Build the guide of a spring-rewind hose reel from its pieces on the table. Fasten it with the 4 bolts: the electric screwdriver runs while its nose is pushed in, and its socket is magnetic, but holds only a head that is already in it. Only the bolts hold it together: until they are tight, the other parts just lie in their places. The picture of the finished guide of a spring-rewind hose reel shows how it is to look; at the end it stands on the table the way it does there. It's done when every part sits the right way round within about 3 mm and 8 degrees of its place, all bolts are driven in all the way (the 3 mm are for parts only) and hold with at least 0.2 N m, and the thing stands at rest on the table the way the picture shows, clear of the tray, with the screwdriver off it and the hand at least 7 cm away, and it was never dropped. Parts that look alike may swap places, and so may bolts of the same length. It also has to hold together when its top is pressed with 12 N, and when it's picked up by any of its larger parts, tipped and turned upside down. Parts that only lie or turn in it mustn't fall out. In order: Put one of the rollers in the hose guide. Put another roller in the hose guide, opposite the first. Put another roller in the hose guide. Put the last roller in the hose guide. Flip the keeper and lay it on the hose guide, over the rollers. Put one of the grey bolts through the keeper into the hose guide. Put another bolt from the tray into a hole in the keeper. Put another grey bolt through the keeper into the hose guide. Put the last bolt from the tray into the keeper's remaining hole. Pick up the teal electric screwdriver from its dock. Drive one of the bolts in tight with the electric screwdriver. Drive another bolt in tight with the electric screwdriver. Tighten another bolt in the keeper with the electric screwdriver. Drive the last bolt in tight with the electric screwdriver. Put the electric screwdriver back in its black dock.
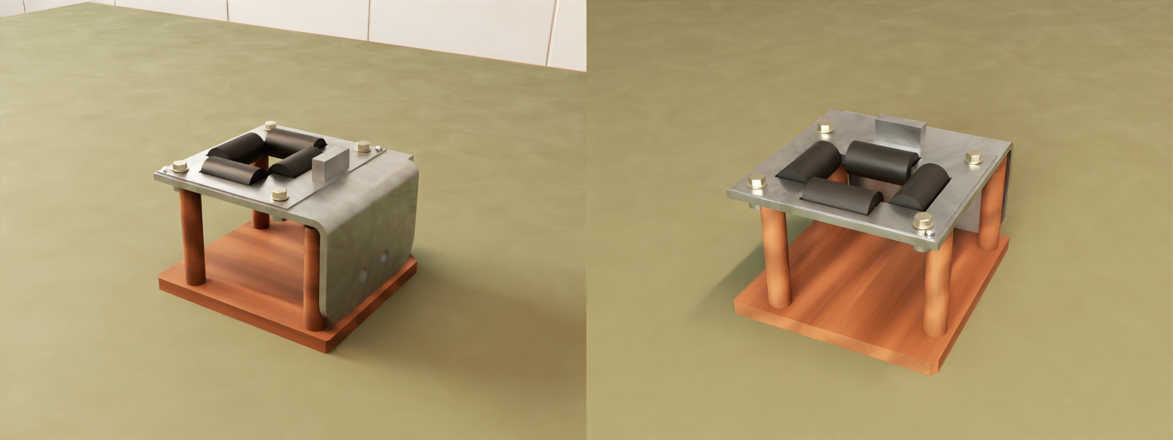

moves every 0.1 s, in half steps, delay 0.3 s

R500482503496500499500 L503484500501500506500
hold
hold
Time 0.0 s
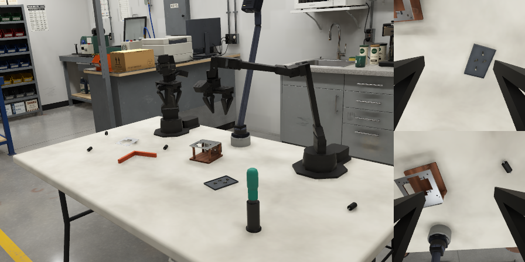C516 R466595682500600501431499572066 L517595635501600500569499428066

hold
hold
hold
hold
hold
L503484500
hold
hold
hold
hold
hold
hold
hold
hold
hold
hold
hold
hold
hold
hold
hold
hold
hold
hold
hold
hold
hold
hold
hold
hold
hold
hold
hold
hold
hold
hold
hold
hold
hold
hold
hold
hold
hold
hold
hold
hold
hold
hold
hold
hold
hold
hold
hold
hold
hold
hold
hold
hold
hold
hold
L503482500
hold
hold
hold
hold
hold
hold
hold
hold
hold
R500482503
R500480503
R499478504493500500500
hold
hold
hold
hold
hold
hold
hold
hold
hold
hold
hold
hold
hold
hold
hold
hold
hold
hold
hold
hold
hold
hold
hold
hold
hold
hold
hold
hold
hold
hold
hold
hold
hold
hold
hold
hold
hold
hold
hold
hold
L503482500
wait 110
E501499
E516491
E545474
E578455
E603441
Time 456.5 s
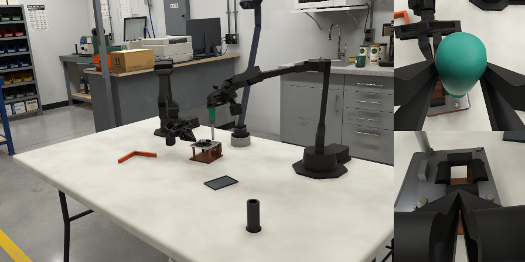C516 R495641681571551451447493415000 L510598679446561557575504566034

hold
hold
hold
hold
hold
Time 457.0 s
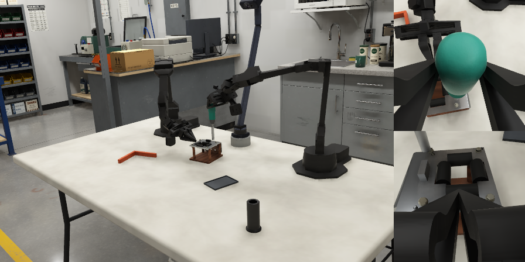C516 R495641681571551451447493415000 L510598679446561557575504566034

hold
hold
hold
hold
hold
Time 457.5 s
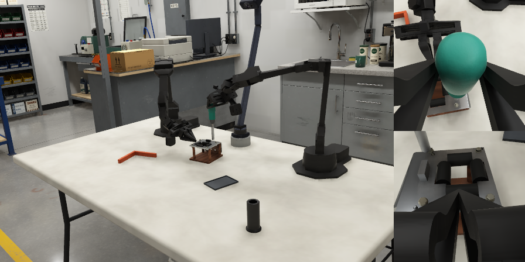C516 R495641681571551451447493415000 L509598679446561557575504566034

hold
hold
hold
hold
hold
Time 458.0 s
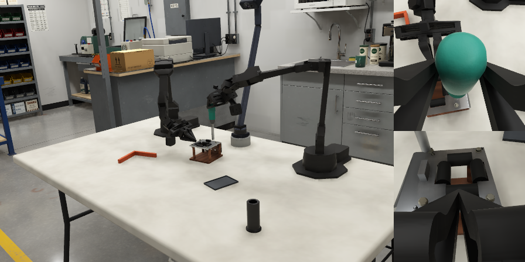C516 R495641681571551451447493415000 L509598679446561557575504566034

hold
hold
hold
hold
L506472500504500507500
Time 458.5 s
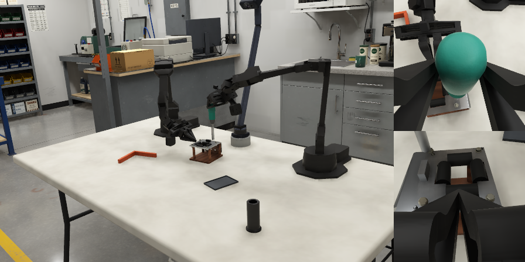C516 R495641681571551451447493415000 L509598679446561557575504566034

L517462497504500510500
L528462494504502510500
L538460492504502510500
L535462492
L527470492504502510500
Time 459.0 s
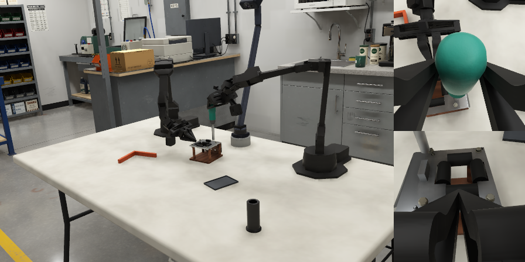C516 R495641681571551451447493415000 L510598679446562558575504566034

L515486495504500507500
L504500496503500503500
L498494496
L493484496503498506500
L489480495503496506500
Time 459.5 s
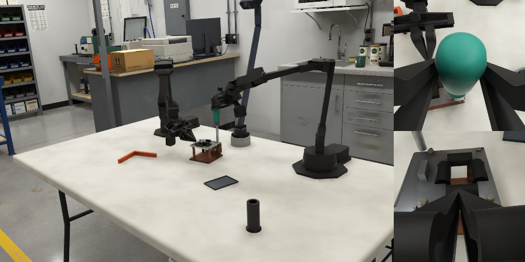C516 R495641681571551451447493415000 L515600678448562559577504564034

L487480493
L486480495
L484480496
L484480496502496504500
L484482496
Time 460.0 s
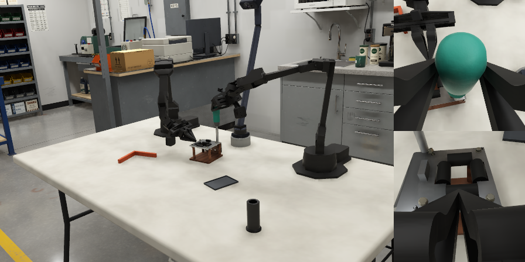C516 R495641681571551451447493415000 L514601677447562559576504564034

hold
L490482496
L499474499502500507500
L507464498503500508500
L510454501503502511500
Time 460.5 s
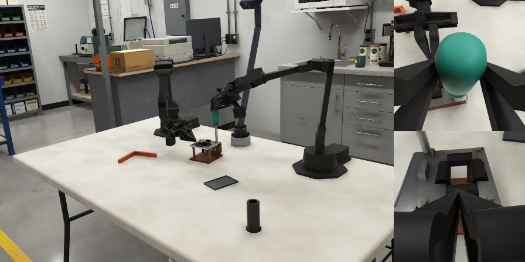C516 R495641681571551451447493415000 L513601677447562558576504565034

L510444501
L503450506503502508500
L493462510503500506500
L480464512
L472468512503498506500
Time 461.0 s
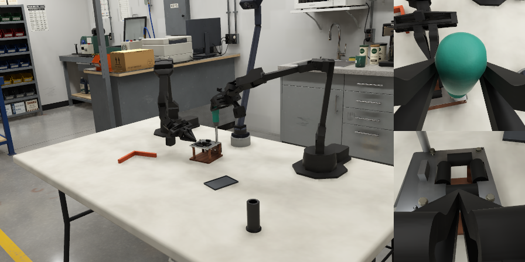C516 R495641681571551451447493415000 L514600677447562558576504565034

L471476511503496506500
L475478509
L480478506
hold
hold
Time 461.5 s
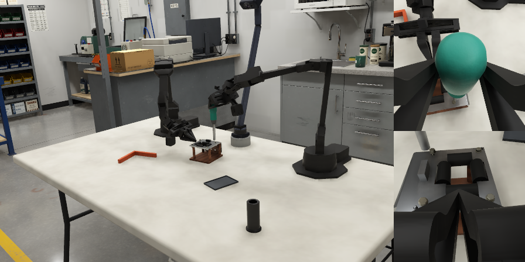C516 R495641681571551451447493415000 L511598678446562558575504566034

L492478503
hold
hold
hold
hold
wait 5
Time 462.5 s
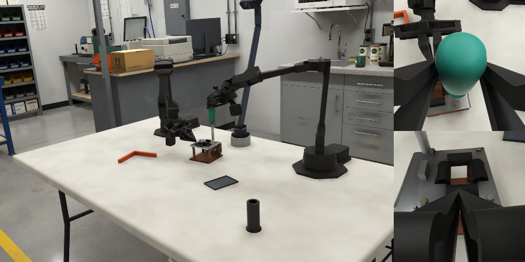C516 R495641681571551451447493415000 L509598679446561558575504566034

hold
hold
hold
hold
hold
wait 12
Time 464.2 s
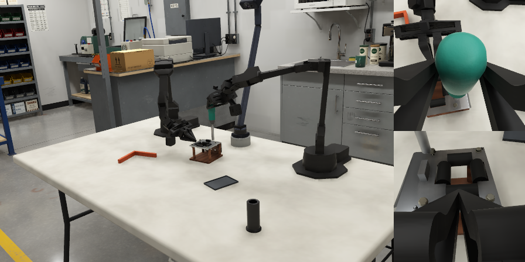C516 R495641681571551451447493415000 L509598679446561558575504566034

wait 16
L496476502
L501468496504500507500
L508460491504500510500
L515460484
L519462480503498508500
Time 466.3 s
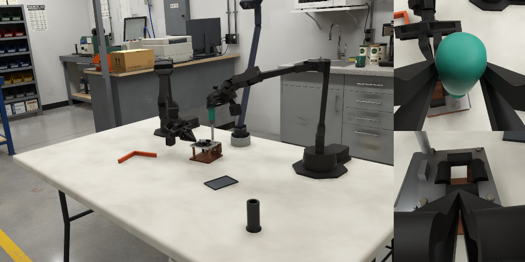C516 R495641681571551451447493415000 L509598679446561558575504566034

L521458481
L517462485
L510478490503498506500
L503494494503498503500
L503494497503498503500
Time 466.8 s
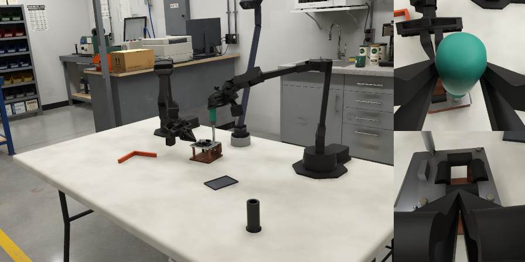C516 R495641681571551451447493415000 L511599676446561557575504566034

L501494499501498501500
L501494499
L500494497
L500496497501500501500
L499498499
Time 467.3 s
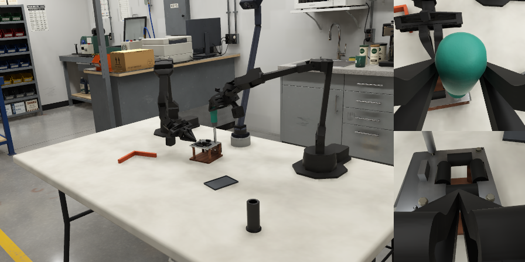C516 R495641681571551451447493415000 L511600676446562557575503566034

hold
hold
hold
hold
hold
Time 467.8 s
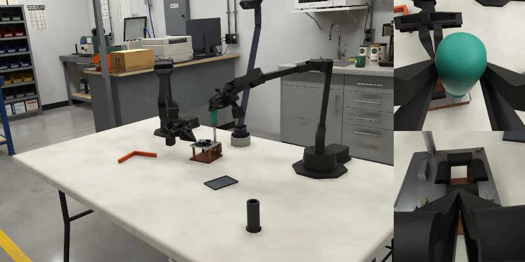C516 R495641681571551451447493415000 L511601676446562557575503566034

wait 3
L500498500
L501502499500500500500
L501508499499500499500
L501518499498500496500
L501524499497502494500
L501526499
L501526499
L501524499497500494500
hold
L501524499
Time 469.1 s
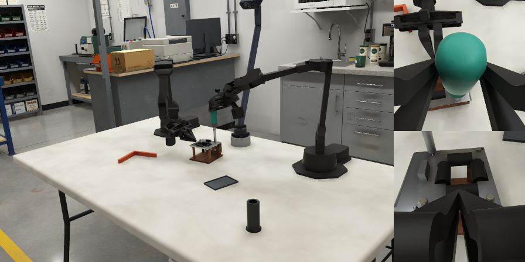C516 R495641681571551451447493415000 L511601676447562558575503566034

hold
L501526499
L501526499496502493500
hold
hold
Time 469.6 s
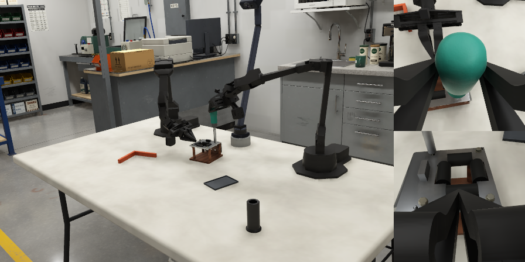C516 R495641681571551451447493415000 L511602676447562557575503566034

L501524499
L501526499
L501526499
L501528499
hold
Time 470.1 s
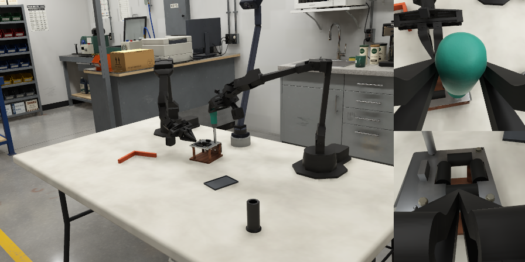C516 R495641681571551451447493415000 L511602676447562557575503566034

hold
L501528499
L501528499496502493500
hold
L503530497
